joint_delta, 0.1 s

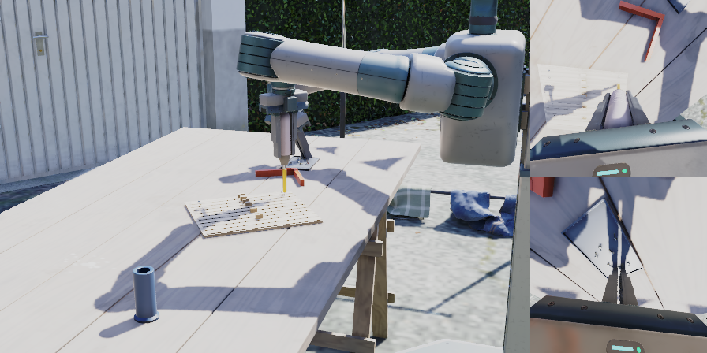R joints 81 44 -92 81 78 -103 164, 620 -418 19, -24 -33 -91, 81 -59 0, 5. L joints 100 15 -100 101 -81 81 46, 556 -11 138, 0 -1 -100, -62 -78 1, 35. Torso joints 618. Base. Camera -41 1696 618, 34 -89 -29, -94 -35 -2

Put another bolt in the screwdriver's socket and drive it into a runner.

R499500499500499501500502 L501499499505499501505465 B500500500
